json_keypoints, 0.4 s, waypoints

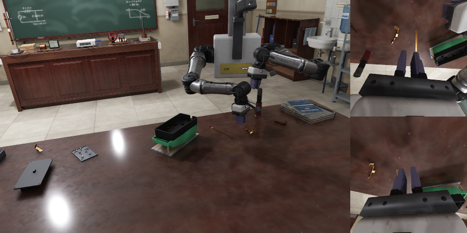R 591 -7 170, -1 2 -100, 82 -57 -2, 14. L 432 74 308, 10 -15 -98, 46 -87 18, 14. Base. Camera 1881 -147 779, -90 -14 -41, -13 99 -6
{"right": {"points": [592.1, -9.8, 289.8, 577.1, 2.3, 170.2, 604.8, -16.9, 169.5]}, "left": {"points": [420.3, 93.0, 425.9, 439.9, 59.7, 311.1, 424.3, 89.2, 304.9]}, "base": [0.0, 0.0, 0.000]}

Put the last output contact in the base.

{"right": {"points": [593.1, -10.8, 290.5, 578.2, 1.6, 170.9, 606.0, -17.6, 170.2]}, "left": {"points": [421.4, 92.7, 426.3, 441.1, 59.5, 311.4, 425.4, 89.1, 305.2]}, "base": [-34.0, -12.6, 0.128]}
